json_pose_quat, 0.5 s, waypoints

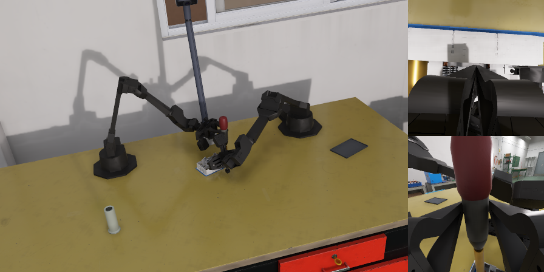R 240 33 166, 70 72 1, 72 -70 1, 31. L 251 -30 39, -83 -33 -46, 37 -93 1, 0. Camera 1875 -343 1095, -86 15 -49, 23 97 -10
{"right": {"position": [0.240, 0.033, 0.166], "rotation": [0.273, -0.646, -0.277, -0.656], "gripper": 0.031}, "left": {"position": [0.251, -0.030, 0.039], "rotation": [0.100, 0.839, 0.157, -0.512], "gripper": 0.000}}

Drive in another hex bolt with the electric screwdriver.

{"right": {"position": [0.240, 0.032, 0.170], "rotation": [0.272, -0.647, -0.272, -0.658], "gripper": 0.021}, "left": {"position": [0.252, -0.029, 0.040], "rotation": [0.098, 0.839, 0.157, -0.513]}}
